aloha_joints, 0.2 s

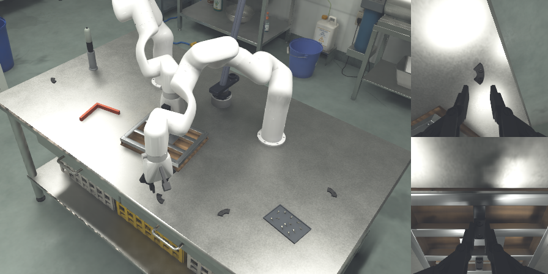R joints 155 -23 -107 137 -34 40 -114, 337 -14 829, 1 1 -100, -14 99 1, 17. L joints 60 57 -65 93 55 67 46, 638 192 830, 0 0 -100, 90 -44 0, 37. Camera 1370 960 1989, -60 -46 -66, -63 78 3
[1.054, 0.996, -1.128, 1.621, 0.966, 1.175, 0.805, 0.42, 2.707, -0.394, -1.871, 2.397, -0.597, 0.706, -1.995, 0.19]

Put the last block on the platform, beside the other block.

[1.054, 0.996, -1.128, 1.621, 0.966, 1.175, 0.805, 0.42, 2.722, -0.400, -1.889, 2.401, -0.610, 0.697, -1.985, 0.10]
